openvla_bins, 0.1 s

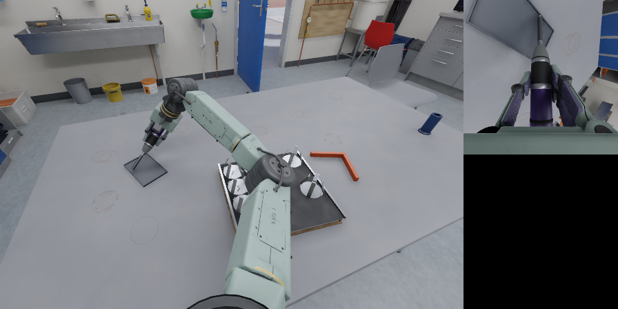R -290 -60 753, -59 54 60, -79 -54 -29, 32. Base. Camera 541, 0 -74 -67

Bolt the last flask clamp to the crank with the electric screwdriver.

133 126 122 126 138 131 43 128 128 128
